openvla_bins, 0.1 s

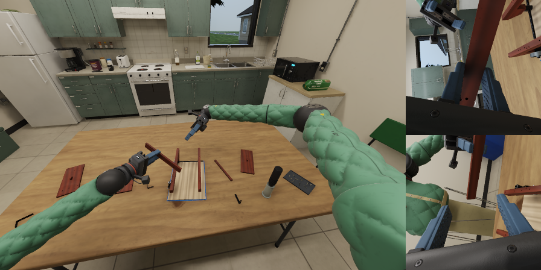R -71 4 746, -50 69 -53, -41 34 84, 64. L -217 93 665, 51 -35 79, -33 76 55, 25. Base. Camera 1500, 0 -80 -60

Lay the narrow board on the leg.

119 132 124 110 134 124 144 136 120 129 139 129 126 0 128 128 128
